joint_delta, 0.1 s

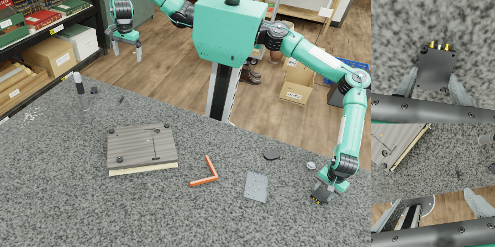R joints -21 127 25 120 120 -73 40, 461 -347 1127, 0 0 -100, 0 -100 0, 110. L joints 62 71 -88 69 -90 65 -28, 534 659 773, 0 1 -100, -44 -90 -1, 54. Torso joints 648. Base. Camera 1359 302 1751, -67 -25 -69, -40 91 6

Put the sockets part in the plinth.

R507491493498496493492500 L506506503508498509502495
